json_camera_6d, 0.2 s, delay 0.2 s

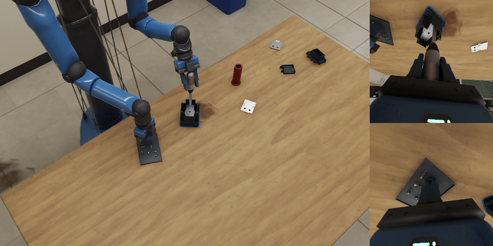R -167 77 1599, 2 59 81, 46 -72 52, 3. L 27 -162 1553, 20 86 46, 91 -34 23, 39. Base. Camera 1359, -1 -58 -81
{"right": {"position": [-0.167, 0.077, 1.599], "rotation": [-0.888, -0.360, 0.286, 0.459, -0.722, 0.517], "gripper": 0.003}, "left": {"position": [0.027, -0.162, 1.553], "rotation": [-0.355, -0.376, 0.856, 0.913, -0.338, 0.230], "gripper": 0.039}, "base": [0.000, 0.000, 0.000]}

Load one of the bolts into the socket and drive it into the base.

{"right": {"position": [-0.167, 0.077, 1.599], "rotation": [-0.888, -0.360, 0.286, 0.459, -0.722, 0.518], "gripper": 0.000}, "left": {"position": [0.027, -0.159, 1.556], "rotation": [-0.358, -0.381, 0.853, 0.913, -0.332, 0.235], "gripper": 0.001}, "base": [0.000, 0.000, 0.000]}
